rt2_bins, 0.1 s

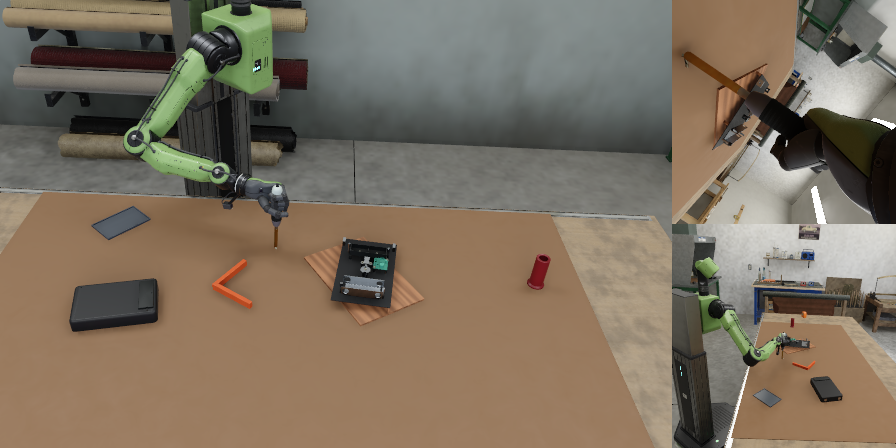R 540 -364 932, 90 -43 -7, 43 90 -6, 0, tips 35 64 102, 20 38 66, 5 37 66, -9 36 59. Base. Camera 1465 -1413 1953, -46 65 -60, 79 60 4

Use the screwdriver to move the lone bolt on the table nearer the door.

0 128 129 128 129 129 129 255 128 128 128 128 128 128 128 128 128 128 128 128 128 128 128
